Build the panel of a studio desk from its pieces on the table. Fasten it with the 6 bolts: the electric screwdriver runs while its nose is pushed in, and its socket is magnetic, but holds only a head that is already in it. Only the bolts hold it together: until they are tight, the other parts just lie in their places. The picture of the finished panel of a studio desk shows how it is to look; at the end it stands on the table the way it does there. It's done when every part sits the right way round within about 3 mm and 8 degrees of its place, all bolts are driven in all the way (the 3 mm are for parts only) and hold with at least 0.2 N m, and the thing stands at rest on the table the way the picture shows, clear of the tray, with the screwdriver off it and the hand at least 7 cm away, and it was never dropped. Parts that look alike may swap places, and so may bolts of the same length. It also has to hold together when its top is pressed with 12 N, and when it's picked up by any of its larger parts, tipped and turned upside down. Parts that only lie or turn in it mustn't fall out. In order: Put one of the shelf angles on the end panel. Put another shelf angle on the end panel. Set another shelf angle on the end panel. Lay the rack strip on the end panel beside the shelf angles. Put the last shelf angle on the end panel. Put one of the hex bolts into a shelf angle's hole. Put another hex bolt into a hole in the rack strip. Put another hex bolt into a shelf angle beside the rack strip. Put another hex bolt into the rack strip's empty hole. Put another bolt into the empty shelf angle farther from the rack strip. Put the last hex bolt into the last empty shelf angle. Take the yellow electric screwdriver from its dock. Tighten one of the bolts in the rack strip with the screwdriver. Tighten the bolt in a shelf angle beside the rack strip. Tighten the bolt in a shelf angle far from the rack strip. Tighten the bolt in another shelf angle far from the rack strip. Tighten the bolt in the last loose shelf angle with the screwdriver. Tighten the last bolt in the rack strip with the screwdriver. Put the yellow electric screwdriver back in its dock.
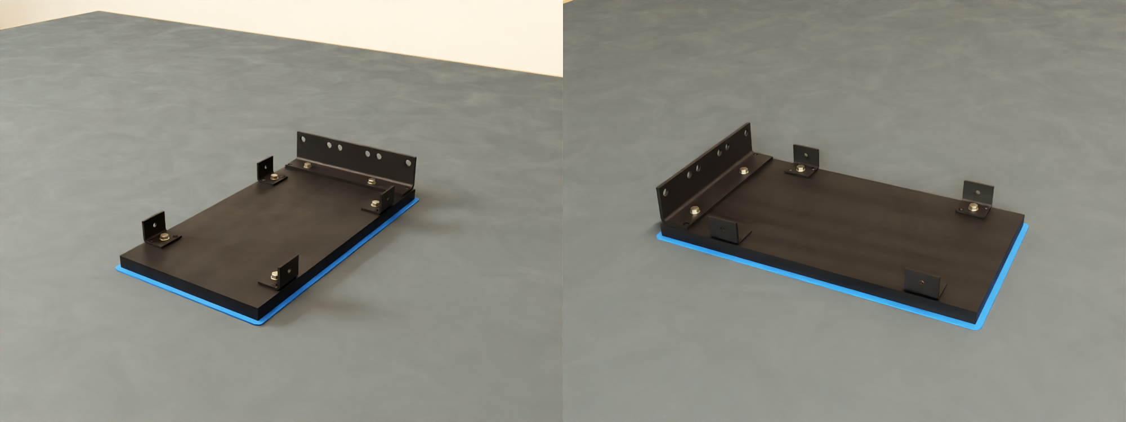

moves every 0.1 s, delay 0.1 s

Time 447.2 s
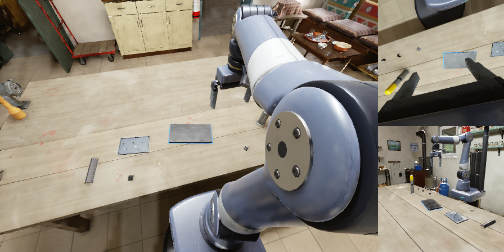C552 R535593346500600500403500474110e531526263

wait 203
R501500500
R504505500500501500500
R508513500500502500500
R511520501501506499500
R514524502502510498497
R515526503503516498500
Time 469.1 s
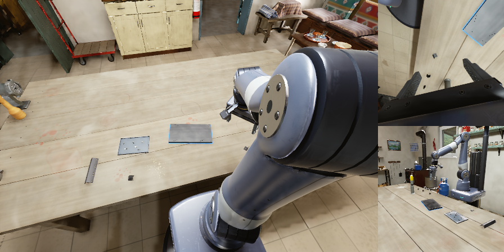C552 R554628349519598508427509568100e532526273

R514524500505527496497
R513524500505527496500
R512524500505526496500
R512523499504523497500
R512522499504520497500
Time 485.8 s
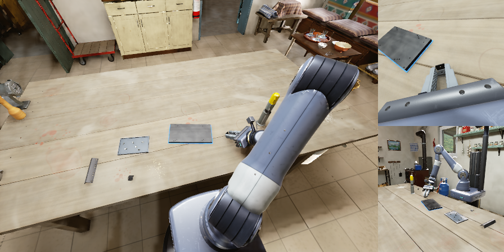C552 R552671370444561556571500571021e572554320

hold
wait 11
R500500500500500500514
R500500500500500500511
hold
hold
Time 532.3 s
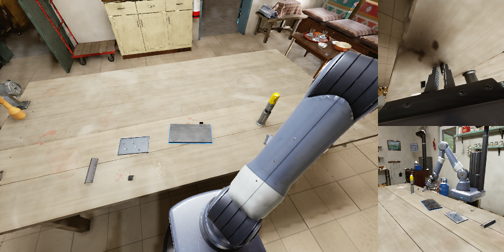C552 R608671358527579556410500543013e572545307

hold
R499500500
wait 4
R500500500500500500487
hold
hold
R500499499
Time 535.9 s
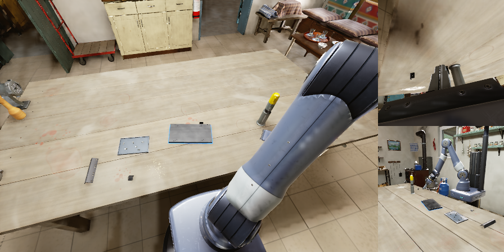C552 R598661361523576561406500535001e562538302

R462493512503484504500
R460495512503482506500
R458496511503479508500
R457497510502477509500
R458498509499476509500
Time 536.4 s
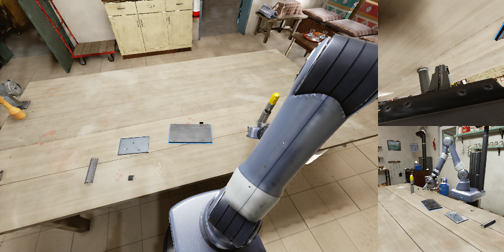C552 R578657366499573568401492507001e558536301

R457498507497474509500
R459499505495474508500
R462500504494474506500
R464500504492473503500
R466500504491473501500
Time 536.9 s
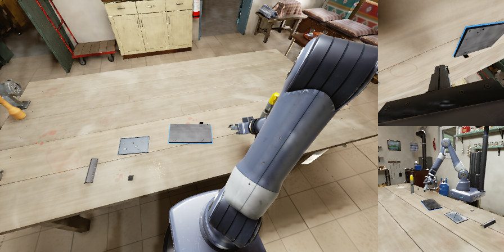C552 R553657370455573551412475459001e557539307

R467500503490473498500
R468501501489473496500
R469501501488474493500
R472502502489475490500
R474501503489475488500
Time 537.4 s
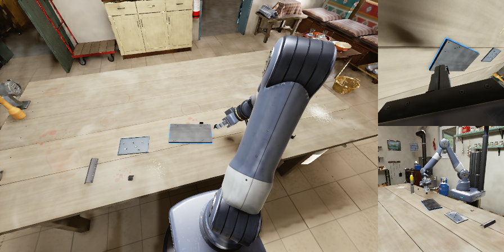C552 R537657371443581512438467429001e549542317

R476501503489477486500
R478501503490478483500
R478501503491479481500
R480501504492481480500
R480501506493481478500
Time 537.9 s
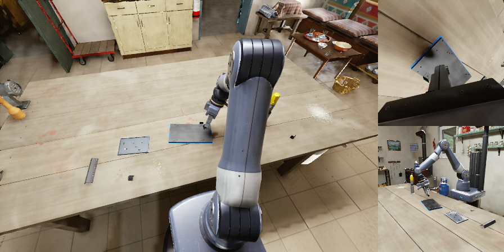C552 R522658373476593471466464413001e534547327

R481500506495483476500
R482498506497484475500
R482497506499485476500
R482498506501486476500
R481499507503488477500
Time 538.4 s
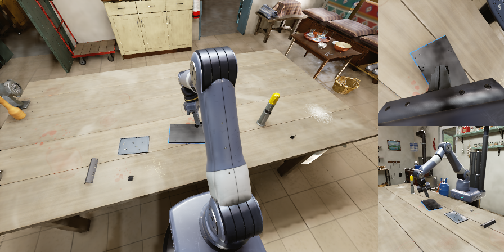C552 R512658376529589464479469407001e513555332

R481498507504490479500
R481498507505491482500
R480499508506492484500
R479501509507492486500
R479501509507493488500
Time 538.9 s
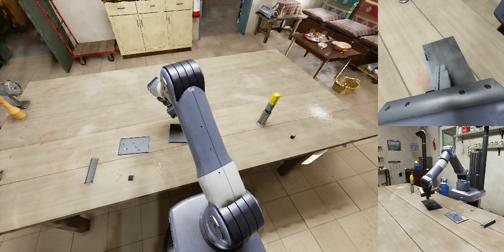C552 R501657381565573480488483402001e496564333

R478503508506494491500
R476505508506494493500
R477509507505495495500
R480513506503496498500
R487516505502497500500
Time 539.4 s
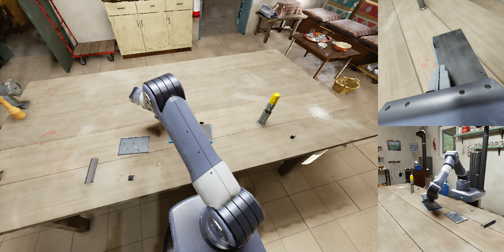C552 R488660386578562496498496400001e484574333

R495516502501499500500
R500511501
hold
hold
hold
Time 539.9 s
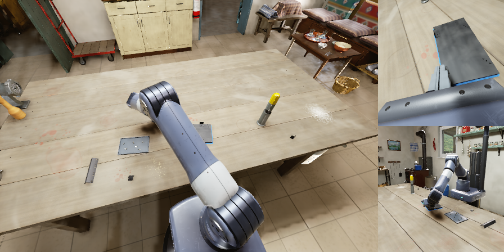C552 R484666387579562499500498400001e480580334

R501500499
hold
hold
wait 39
R502499499
hold
